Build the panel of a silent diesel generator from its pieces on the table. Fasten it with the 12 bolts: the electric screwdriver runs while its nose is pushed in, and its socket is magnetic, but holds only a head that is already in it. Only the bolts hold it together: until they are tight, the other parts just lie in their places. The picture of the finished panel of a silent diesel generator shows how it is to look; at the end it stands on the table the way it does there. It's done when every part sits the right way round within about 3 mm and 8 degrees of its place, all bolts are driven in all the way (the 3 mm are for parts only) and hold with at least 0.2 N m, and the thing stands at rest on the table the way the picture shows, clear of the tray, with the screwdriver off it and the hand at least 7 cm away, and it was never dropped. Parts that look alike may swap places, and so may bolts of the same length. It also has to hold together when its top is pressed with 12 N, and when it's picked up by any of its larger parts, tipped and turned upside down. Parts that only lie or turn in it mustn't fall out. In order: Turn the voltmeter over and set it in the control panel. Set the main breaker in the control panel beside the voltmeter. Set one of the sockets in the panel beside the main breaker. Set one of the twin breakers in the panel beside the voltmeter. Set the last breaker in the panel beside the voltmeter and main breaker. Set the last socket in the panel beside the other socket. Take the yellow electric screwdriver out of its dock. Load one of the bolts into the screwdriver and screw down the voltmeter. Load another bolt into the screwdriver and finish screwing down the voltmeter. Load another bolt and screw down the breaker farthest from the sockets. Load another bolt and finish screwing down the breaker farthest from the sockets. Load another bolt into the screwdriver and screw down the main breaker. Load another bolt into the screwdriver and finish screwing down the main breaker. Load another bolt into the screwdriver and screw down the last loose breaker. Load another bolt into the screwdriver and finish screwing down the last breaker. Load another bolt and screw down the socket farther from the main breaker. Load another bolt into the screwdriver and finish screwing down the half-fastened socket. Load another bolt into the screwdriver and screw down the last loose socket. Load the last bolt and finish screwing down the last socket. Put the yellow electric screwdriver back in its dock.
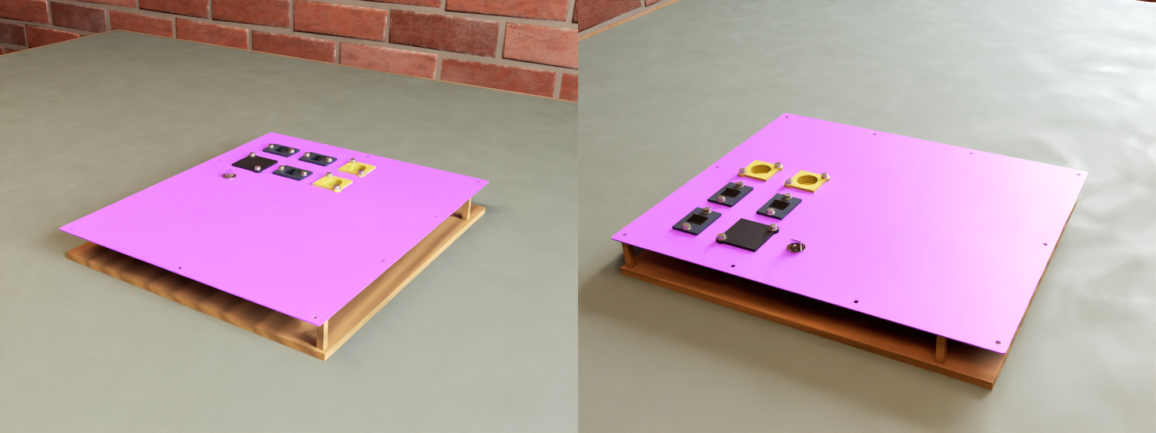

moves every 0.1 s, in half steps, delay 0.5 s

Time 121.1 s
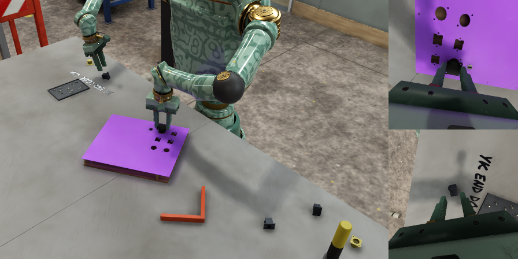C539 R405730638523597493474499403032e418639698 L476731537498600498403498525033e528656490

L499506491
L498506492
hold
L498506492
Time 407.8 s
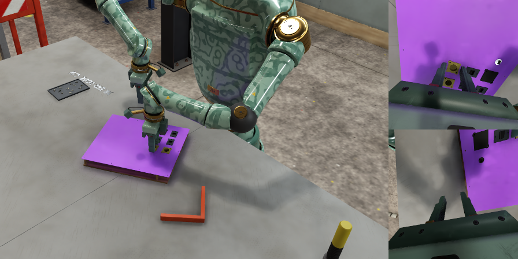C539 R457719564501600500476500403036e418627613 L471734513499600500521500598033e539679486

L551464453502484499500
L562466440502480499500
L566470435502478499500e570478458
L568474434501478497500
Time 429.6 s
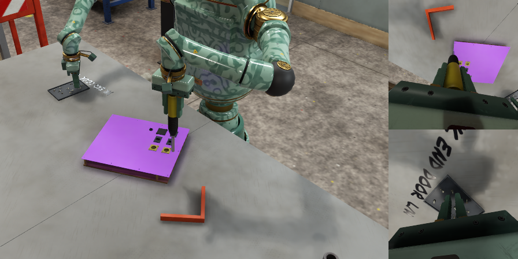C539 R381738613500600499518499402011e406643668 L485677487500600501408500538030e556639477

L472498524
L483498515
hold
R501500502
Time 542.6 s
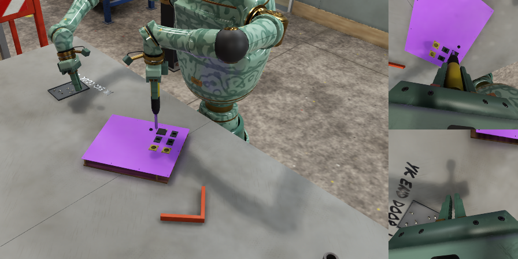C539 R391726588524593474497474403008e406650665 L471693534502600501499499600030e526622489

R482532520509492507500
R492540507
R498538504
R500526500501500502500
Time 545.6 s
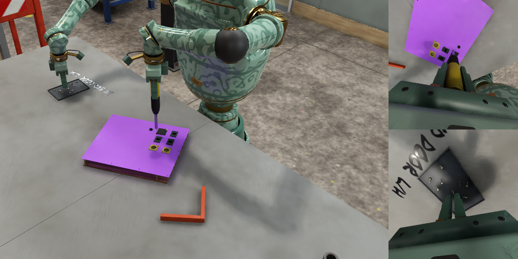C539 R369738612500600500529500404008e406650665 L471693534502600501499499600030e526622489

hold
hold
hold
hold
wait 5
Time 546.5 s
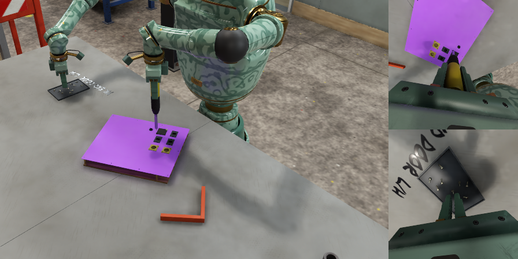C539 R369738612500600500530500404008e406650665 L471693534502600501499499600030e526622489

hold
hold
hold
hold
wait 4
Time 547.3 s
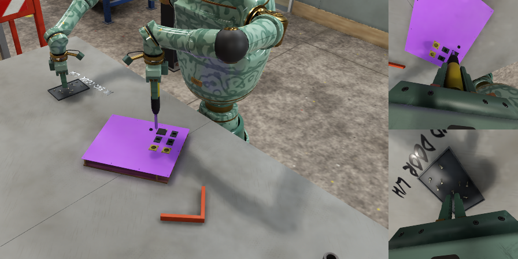C539 R369738612500600500529500404008e406650665 L471693534502600501499499600030e526622489

R500500500
R499504498500504500500
R499510498500508500500
R500510500
R501510502498504501500
R503508501
R502508499
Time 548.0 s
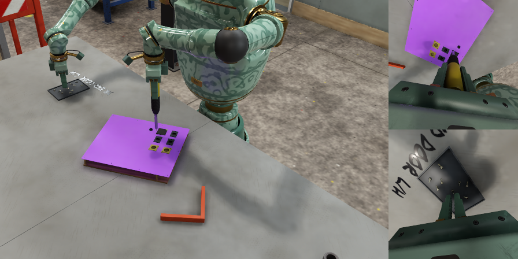C539 R369738612500600500529500404008e406650665 L471693534502600501499499600030e526622489

R500508500
R500508500
R501506502
R501498502
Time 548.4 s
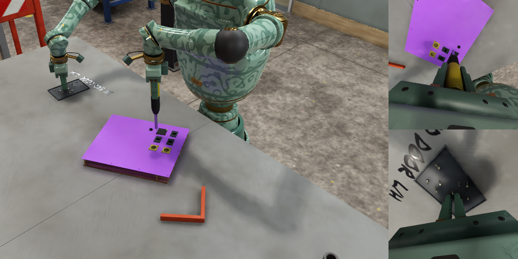C539 R368740612500600499525499403008e406651664 L471693534502600501499499600030e526622489

hold
hold
hold
hold
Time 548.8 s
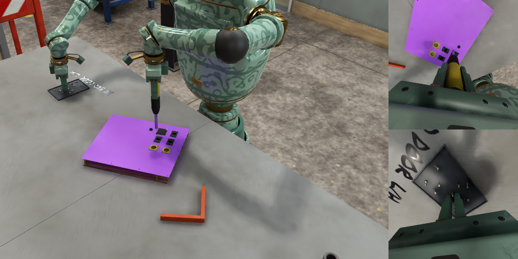C539 R369742612499600499525499403008e406652664 L472693534502600501499499600030e526622489

R500500500
hold
hold
hold
hold
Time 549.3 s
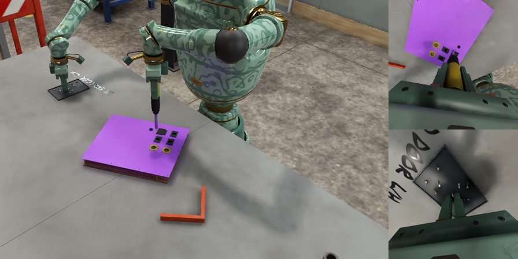C539 R369742612499600499525499403008e406652664 L471693534502600501499499600030e526622489

hold
hold
hold
hold
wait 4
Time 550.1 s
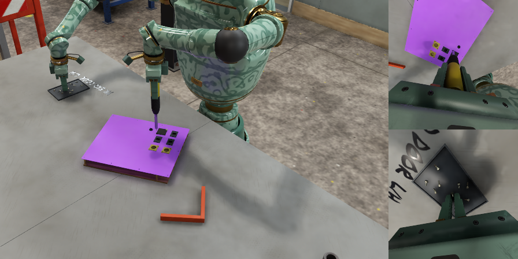C539 R369742612499600499525499403008e406652664 L471693534502600501499499600030e526622489

hold
hold
hold
hold
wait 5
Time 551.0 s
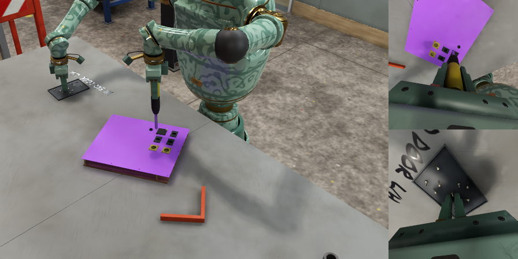C539 R369742612499600499525499403008e406652664 L471693534502600501499499600030e526622489

R500498500500500500492
hold
hold
hold
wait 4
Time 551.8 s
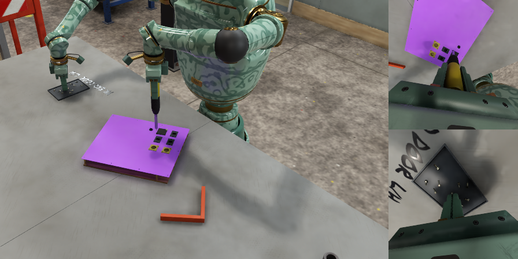C539 R368742612500600499525499403002e406652664 L471693534502600501499499600030e526622489

hold
hold
hold
R503500501
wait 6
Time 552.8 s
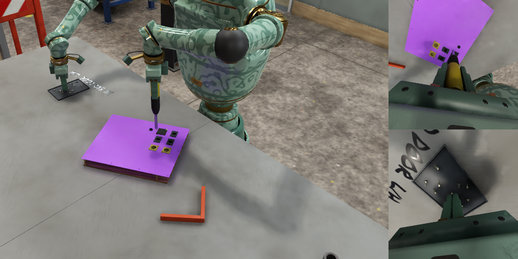C539 R369742612499600499525499403002e406652664 L471693534502600501499499600030e526622489

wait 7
L503502501
L505506501
L507506500
L504506500
L502508499
L500508500
L501506502
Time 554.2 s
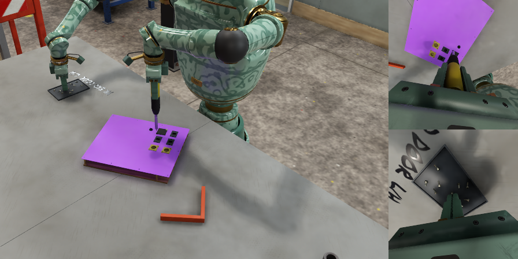C539 R369742612500600499525499403002e406652664 L472694534502600501499499600030e526622489

L503506501
L503506501
L501504502
L501498502
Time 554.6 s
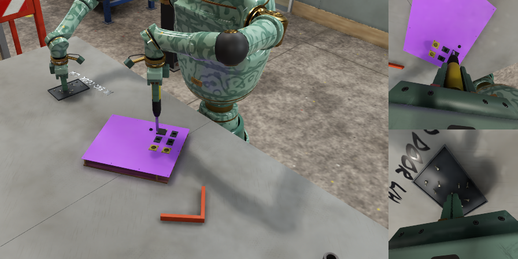C539 R369742612499600499525499403002e406652664 L472695533502600501499499600030e526623488

hold
L502498499
hold
hold
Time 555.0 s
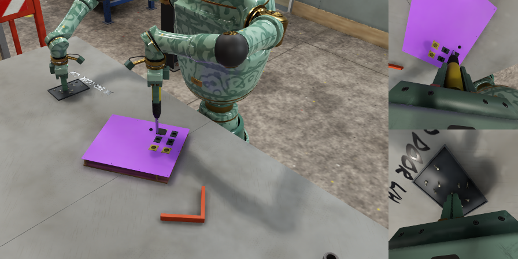C539 R369742612499600499525499403002e406652664 L472697533501600501499499600030e526624488

hold
hold
hold
hold
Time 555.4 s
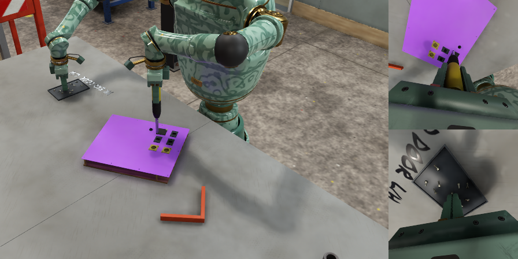C539 R369742612500600499525499403002e406652664 L472697533502600501499499600030e526624488

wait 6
L503500501
L503506498502500499500
L505512497503500501500
L505512497503500501500
L505508497503500501500
L503508498503500501500
L503510498503500501500
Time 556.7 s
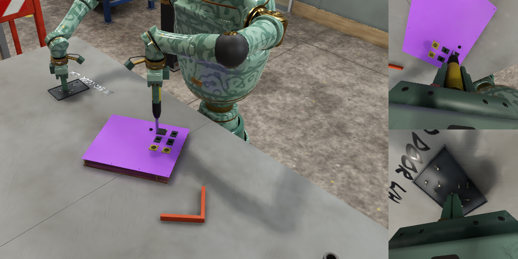C539 R369742612500600499525499403002e406652664 L472697533501600501499499600030e526624488

hold
L503512501502500499500
hold
hold
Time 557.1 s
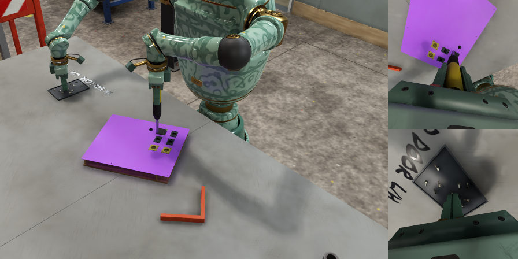C539 R369742612499600499525499403002e406652664 L473698533500600503499497600030e528626487

hold
hold
L503510501
hold
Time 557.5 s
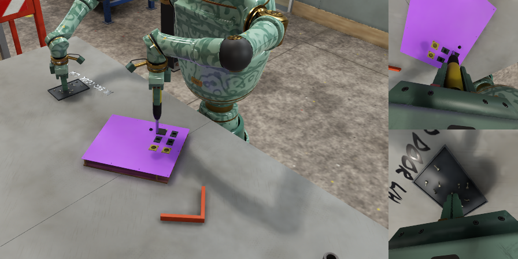C539 R369742612499600499525499403002e406652664 L473698532500600504499496600030e529626486

L503512501
L501512502
L502512503499500498500
L500512504498500497500
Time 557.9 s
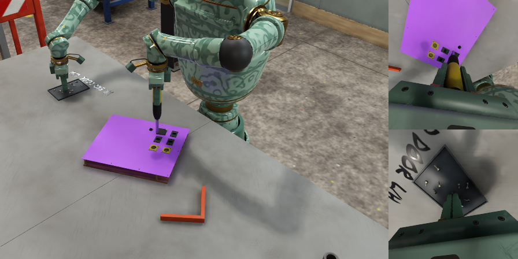C539 R369742612499600499525499403002e406652664 L473698532500600504499496600030e529626486

L500512504498500497500
L500512504498500497500
L500512504496500498500
hold
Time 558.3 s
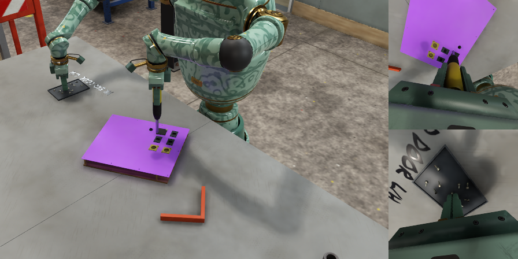C539 R369742612499600499525499403002e406652664 L473698532500600504499496600030e529626486

hold
hold
hold
hold
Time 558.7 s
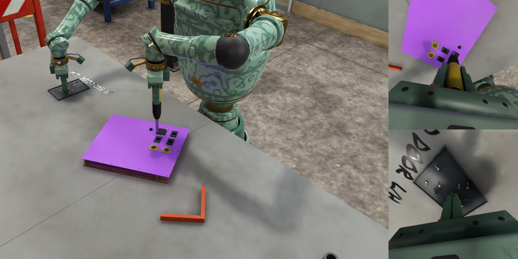C539 R369742612499600499525499403002e406652664 L472698533501600502499498600030e527625487

hold
hold
hold
hold
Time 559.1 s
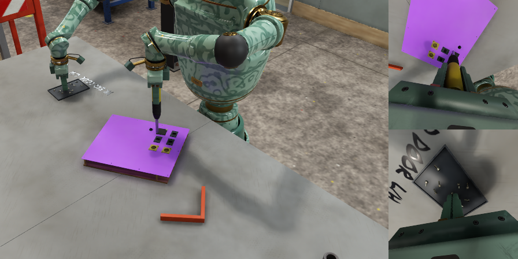C539 R369742612499600499525499403002e406652664 L472698534501600501499499600030e526625488

hold
hold
hold
hold
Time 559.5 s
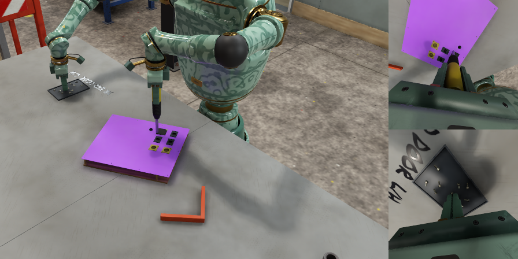C539 R369742612499600499525499403002e406652664 L472698534501600501499499600030e526625488

hold
hold
hold
hold
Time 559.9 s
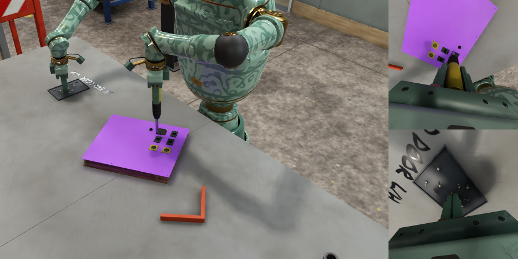C539 R369742612499600499525499403002e406652664 L472698534501600501499499600030e526625488

hold
hold
hold
hold
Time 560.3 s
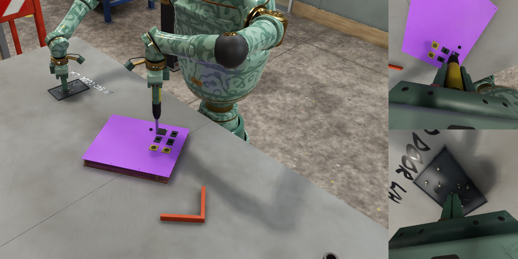C539 R369742612499600499525499403002e406652664 L472698534501600501499499600030e526625488

hold
hold
Le492462514
hold
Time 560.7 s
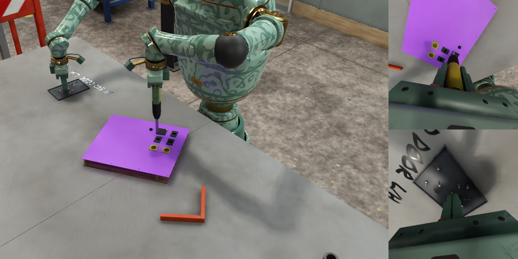C539 R369742612499600499525499403002e406652664 L472698534501600501499499600030e526625488

hold
hold
L503512498502500499500
L504512495504500500500
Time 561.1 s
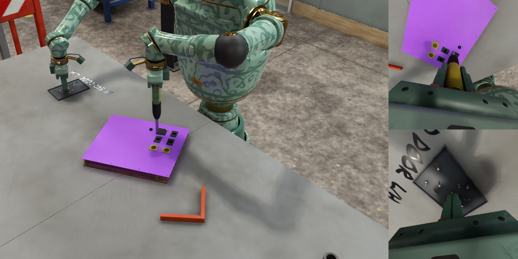C539 R369742612499600499525499403002e406652664 L472698534501600501499500600030e526625488

L504512495505500501500
L505512497
L505512497503500501500
L503512498503500501500
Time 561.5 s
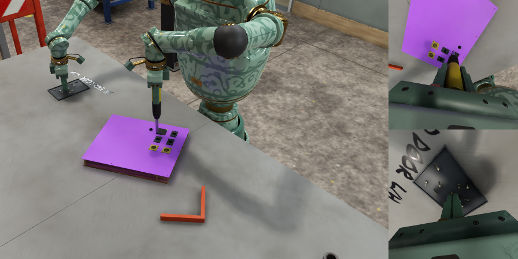C539 R369742612499600499525499403002e406652664 L472698534501600501499499600030e525619490

hold
hold
L503512501
hold
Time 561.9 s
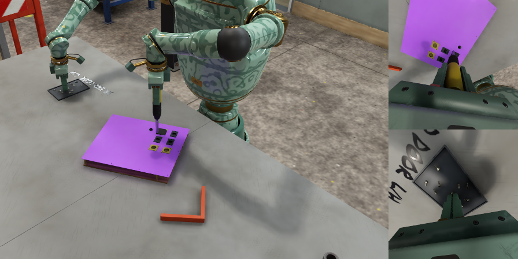C539 R369742612499600499525499403002e406652664 L473698533500600503499497600030e527620488

hold
hold
hold
hold
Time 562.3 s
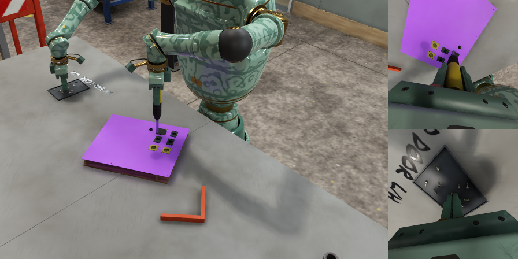C539 R369742612499600499525499403002e406652664 L473698532500600504499496600030e528621488

hold
hold
L501512502499500498500
L500512504
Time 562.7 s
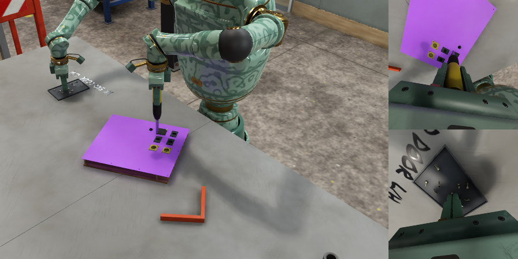C539 R369742612499600499525499403002e406652664 L473698532500600504499496600030e528621488

L500512504498500497500
L500512504498500497500
L500512504498500497500
L500512504498500497500
